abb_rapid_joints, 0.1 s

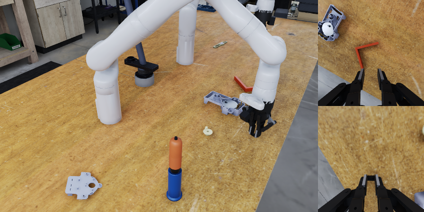R joints 20 51 4 76 -4 53 54, 611 -153 52, 0 0 -100, -93 36 0, 17. L joints -28 22 -38 103 9 59 138, 453 294 214, -1 -11 -99, -50 86 -9, 31. Camera 752 -1003 692, -46 69 -56, 84 55 -1
T_ROB_R: MoveAbsJ [19.7,50.9,3.7,76.2,-3.7,52.8,53.8], vmax, fine, tool0;
T_ROB_R: g_MoveTo 17.0;
T_ROB_L: MoveAbsJ [-27.9,22.2,-38.1,103.3,8.6,58.5,137.6], vmax, fine, tool0;
T_ROB_L: g_MoveTo 30.5;

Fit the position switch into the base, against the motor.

T_ROB_R: MoveAbsJ [18.8,47.9,3.0,75.7,-4.1,56.2,54.1], vmax, fine, tool0;
T_ROB_R: g_MoveTo 0.0;
T_ROB_L: MoveAbsJ [-31.5,22.3,-39.3,102.2,1.3,59.1,137.1], vmax, fine, tool0;
